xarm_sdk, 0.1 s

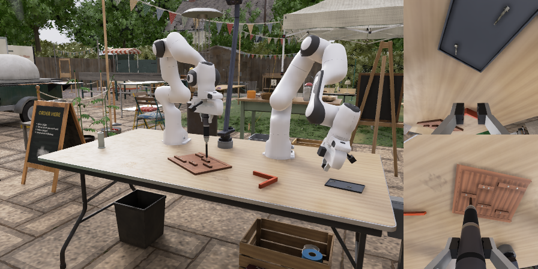R 432 71 251, 1 1 -100, -36 -93 -1, 30. L 417 645 85, -1 -29 -96, 93 36 -12, 18. Camera 1811 738 511, -87 -44 -21, -45 89 0
right.set_servo_cartesian([431.6, 71.3, 250.6, -179.3, -0.3, -21.3])
right.set_gripper_position(315)
left.set_servo_cartesian([416.8, 644.7, 85.1, -173.1, 15.3, 113.2])
left.set_gripper_position(188)

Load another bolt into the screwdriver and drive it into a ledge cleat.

right.set_servo_cartesian([431.5, 71.3, 251.4, -179.3, -0.3, -21.3])
right.set_gripper_position(0)
left.set_servo_cartesian([414.0, 691.3, 77.5, -179.1, 8.3, 95.0])
